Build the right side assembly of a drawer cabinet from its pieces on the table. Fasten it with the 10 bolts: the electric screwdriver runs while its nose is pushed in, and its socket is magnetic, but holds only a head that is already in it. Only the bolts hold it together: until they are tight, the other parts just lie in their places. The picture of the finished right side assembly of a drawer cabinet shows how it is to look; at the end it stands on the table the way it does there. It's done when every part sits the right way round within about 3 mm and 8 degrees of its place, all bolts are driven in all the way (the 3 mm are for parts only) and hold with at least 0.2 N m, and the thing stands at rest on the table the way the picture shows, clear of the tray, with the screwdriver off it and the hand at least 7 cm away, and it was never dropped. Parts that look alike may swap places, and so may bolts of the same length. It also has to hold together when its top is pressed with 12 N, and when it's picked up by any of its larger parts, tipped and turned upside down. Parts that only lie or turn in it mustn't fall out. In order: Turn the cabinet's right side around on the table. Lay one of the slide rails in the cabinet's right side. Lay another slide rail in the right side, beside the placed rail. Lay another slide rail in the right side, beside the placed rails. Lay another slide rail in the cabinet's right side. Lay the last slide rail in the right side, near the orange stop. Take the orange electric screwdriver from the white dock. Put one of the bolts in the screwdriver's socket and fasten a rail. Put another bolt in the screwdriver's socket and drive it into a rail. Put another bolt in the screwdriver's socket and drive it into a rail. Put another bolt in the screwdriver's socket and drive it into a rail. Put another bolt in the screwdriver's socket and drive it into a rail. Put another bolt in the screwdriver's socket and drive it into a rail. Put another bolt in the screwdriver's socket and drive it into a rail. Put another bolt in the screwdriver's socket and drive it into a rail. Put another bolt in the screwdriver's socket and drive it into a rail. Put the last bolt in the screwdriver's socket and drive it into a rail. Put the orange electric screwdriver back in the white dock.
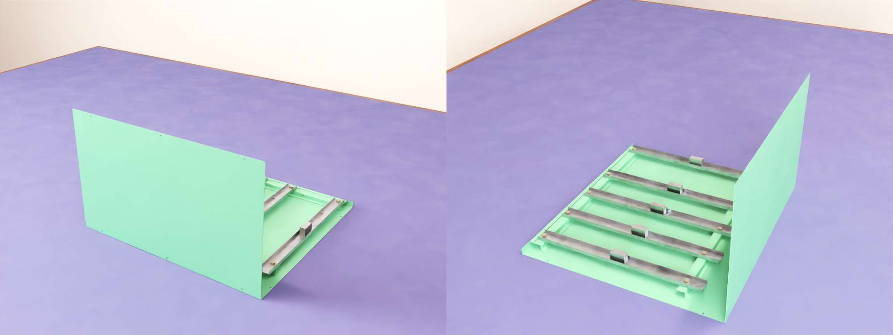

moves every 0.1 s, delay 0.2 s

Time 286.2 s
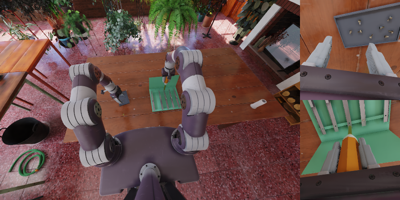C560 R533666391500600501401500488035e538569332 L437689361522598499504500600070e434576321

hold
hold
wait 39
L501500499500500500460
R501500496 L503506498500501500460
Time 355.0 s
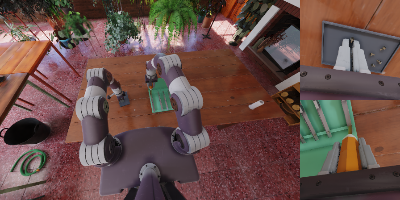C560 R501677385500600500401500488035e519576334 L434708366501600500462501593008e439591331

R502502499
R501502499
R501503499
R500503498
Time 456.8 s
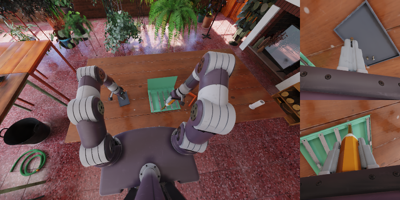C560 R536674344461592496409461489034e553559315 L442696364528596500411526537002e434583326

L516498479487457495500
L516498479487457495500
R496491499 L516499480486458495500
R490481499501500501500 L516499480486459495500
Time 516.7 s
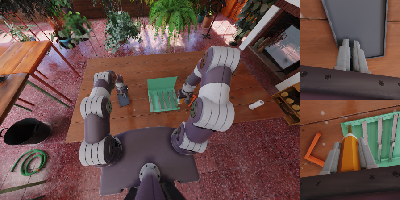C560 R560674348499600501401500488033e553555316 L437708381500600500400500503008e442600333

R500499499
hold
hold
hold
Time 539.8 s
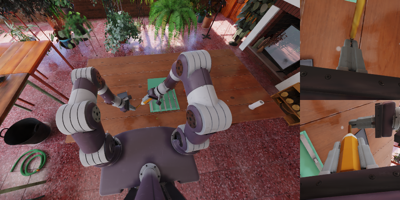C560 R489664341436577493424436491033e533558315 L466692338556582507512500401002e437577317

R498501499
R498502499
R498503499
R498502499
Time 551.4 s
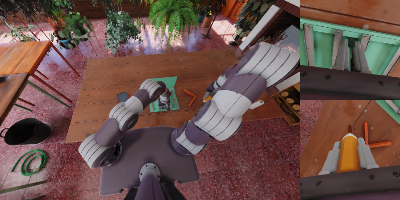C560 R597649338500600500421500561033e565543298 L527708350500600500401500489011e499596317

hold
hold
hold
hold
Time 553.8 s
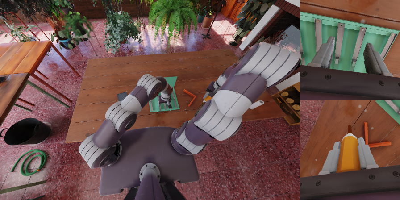C560 R597649338500600500421500561033e565543298 L527696350500600500401500489060e497586315

hold
hold
hold
hold
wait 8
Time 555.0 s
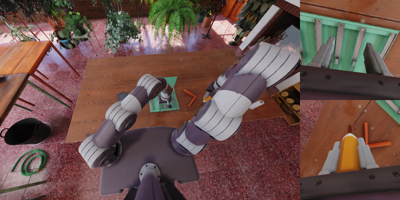C560 R597649338500600500421500561033e565543298 L527696350500600500401500489060e497586315

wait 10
L499501499500500500460
L499506499500500500460
L499511499500500500460
L499513499500500500487
L499513498
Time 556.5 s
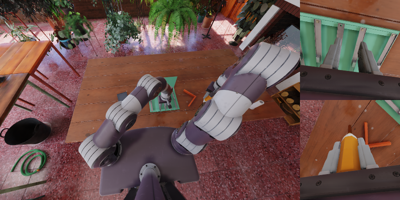C560 R597649338500600500421500561033e565543298 L527698350500600500401500489011e498588316

L500511499
L499510498
L499508499
L499506499
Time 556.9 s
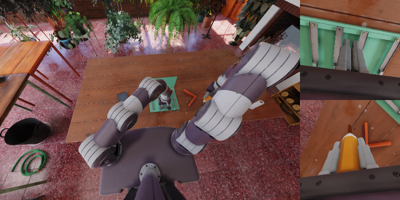C560 R597649338500600500421500561033e565543298 L527705350500600500401500489006e498593316

L499505499
L499504499
L499504500
hold
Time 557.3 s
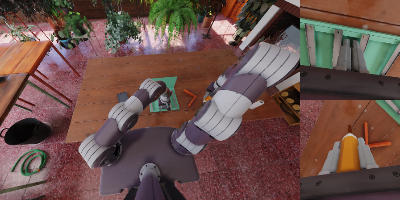C560 R597649338500600500421500561033e565543298 L527707350500600500401500489006e499595317

L499500499
hold
hold
hold
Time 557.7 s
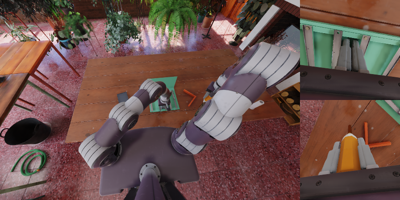C560 R597649338500600500421500561033e565543298 L527708350500600500401500489006e499596317

L499499499500500500506
hold
hold
hold
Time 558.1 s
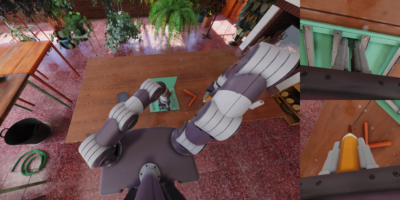C560 R597649338500600500421500561033e565543298 L527708350500600500401500489012e499596317

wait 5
L500499499500500500504
hold
hold
L499499499
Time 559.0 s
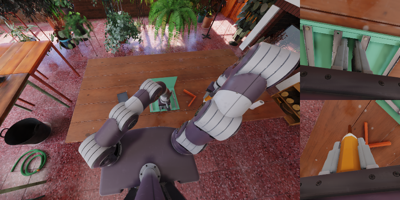C560 R597649338500600500421500561033e565543298 L527708350500600500401500489015e499596317

hold
hold
hold
hold
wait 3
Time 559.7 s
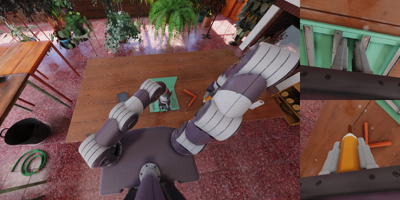C560 R597649338500600500421500561033e565543298 L527708350500600500401500489015e499596317

L499499499501500500495
hold
hold
hold
L499498499
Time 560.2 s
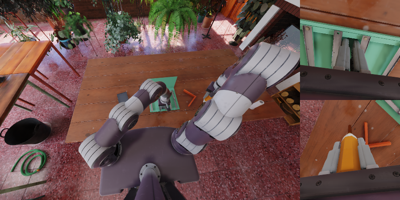C560 R597649338500600500421500561033e565543298 L527708350500600501401500489009e499596317

L499494499
L499489499
L499483499
L500480499500500500540
L500480499500500500540
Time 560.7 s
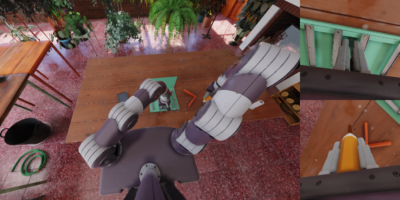C560 R597649338500600500421500561033e565543298 L527705350500600501401500489009e498592316

L499484499499500500540
L499488499499500500512
L499493499
L499496499
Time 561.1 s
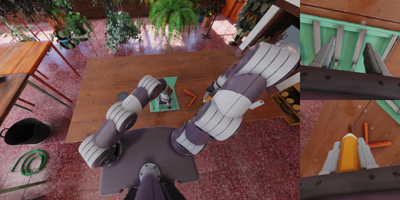C560 R597649338500600500421500561033e565543298 L527698350500600500401500489060e497587315

hold
hold
hold
hold
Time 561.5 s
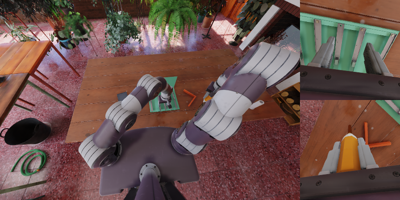C560 R597649338500600500421500561033e565543298 L527697350500600500401500489060e497587315

hold
hold
hold
hold
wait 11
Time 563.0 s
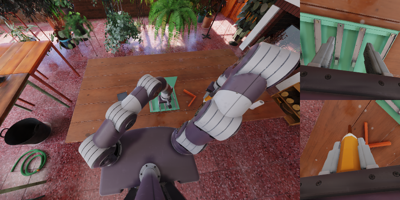C560 R597649338500600500421500561033e565543298 L527697350500600500401500489060e497587315

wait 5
L499499499501500500460
L499502499501500500460
L499507498500500499460
L500511498
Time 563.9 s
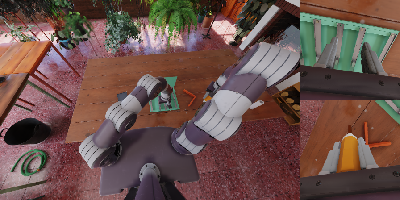C560 R597649338500600500421500561033e565543298 L527697350500600501401500489020e498587315

L500512499500500500500
L500512499
L499510499
L499509499
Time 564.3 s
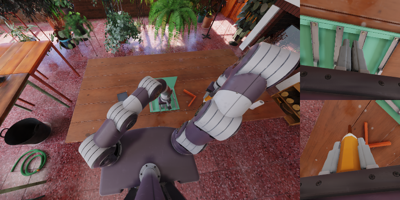C560 R597649338500600500421500561033e565543298 L527703350500600500401500489006e498591316

L499507499
L499506499
L499505499
L499504499
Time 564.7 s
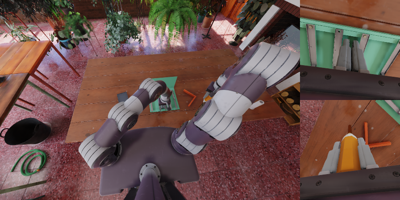C560 R597649338500600500421500561033e565543298 L527706350500600500401500489006e499594316

L499503499
hold
L499500499
hold
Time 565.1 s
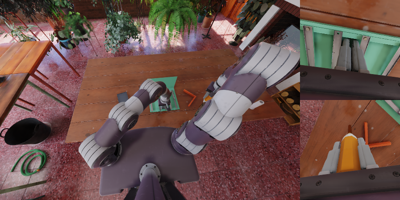C560 R597649338500600500421500561033e565543298 L527708350500600500401500489006e499596317

hold
L499499499500500500505
hold
hold
hold
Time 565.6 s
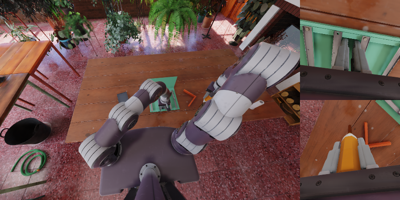C560 R597649338500600500421500561033e565543298 L527708350500600500401500489011e499596317

hold
hold
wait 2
L499499499500500500505
hold
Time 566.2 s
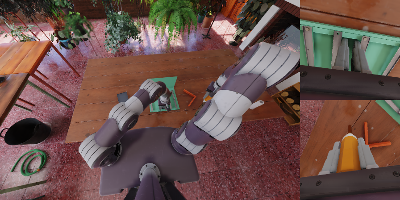C560 R597649338500600500421500561033e565543298 L527708350500600500401500489011e499596317

hold
hold
L499499499
hold
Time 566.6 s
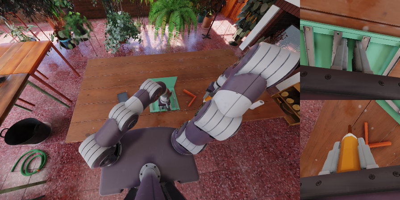C560 R597649338500600500421500561033e565543298 L527708350500600500401500489015e499596317

hold
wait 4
L499499499501500500495
hold
hold
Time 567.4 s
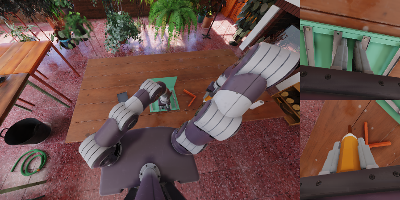C560 R597649338500600500421500561033e565543298 L527708350500600500401500489010e499596317

hold
L499497499
L499492499
L499487499
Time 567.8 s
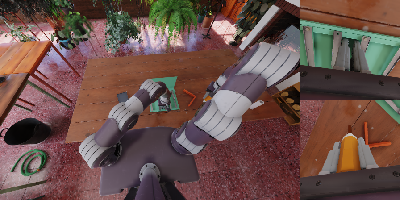C560 R597649338500600500421500561033e565543298 L527708350500600501401500489010e499596316

L499482498
L499480498500500500540
L500480499500500500540
L500484499499500500540
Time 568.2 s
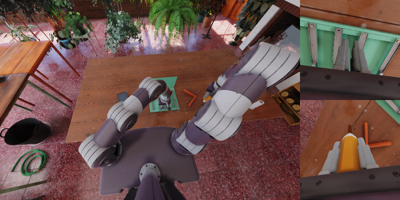C560 R597649338500600500421500561033e565543298 L527701349500600501401500489019e498590315

L500489499499500500511
L499494499
hold
hold
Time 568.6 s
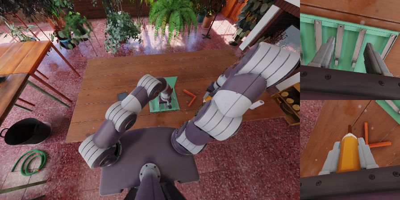C560 R597649338500600500421500561033e565543298 L527697349500600500401500489060e497586315

hold
hold
hold
hold
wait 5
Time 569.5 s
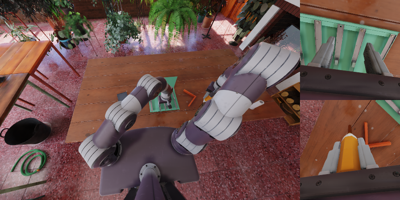C560 R597649338500600500421500561033e565543298 L527697349500600500401500489060e497586315

hold
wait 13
R497498499 L498498499500500500510
R489499499500497500500 L491490499
R478500501500493500500 L481482498
